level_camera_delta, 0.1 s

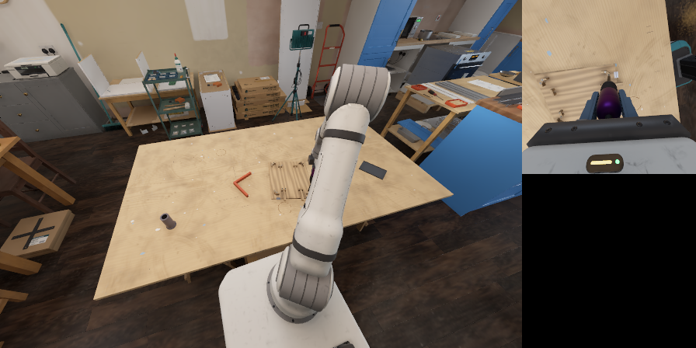R 266 642 580, 3 100 0, -1 0 -100, 35. Base. Head -19 48. Camera 824, 0 74 67, 100 0 0

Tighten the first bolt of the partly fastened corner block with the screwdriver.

R504503500500500500465 B500500500 E501500
